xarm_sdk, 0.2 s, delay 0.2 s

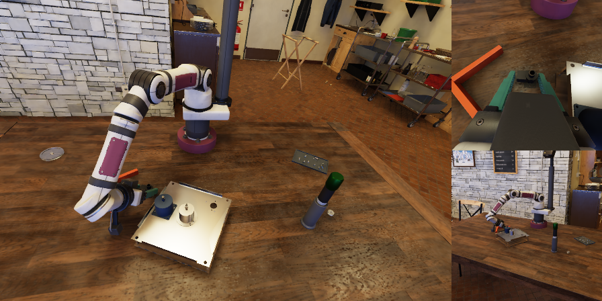R 279 -186 780, -70 25 -67, 34 94 0, 50. Camera 755 -66 1329, -75 20 -62, 17 98 11
arm.set_servo_cartesian([278.6, -185.5, 779.9, 179.9, -48.2, 160.3])
arm.set_gripper_position(532)

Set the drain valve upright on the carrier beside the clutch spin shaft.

arm.set_servo_cartesian([277.6, -183.9, 779.4, 180.1, -37.1, 160.2])
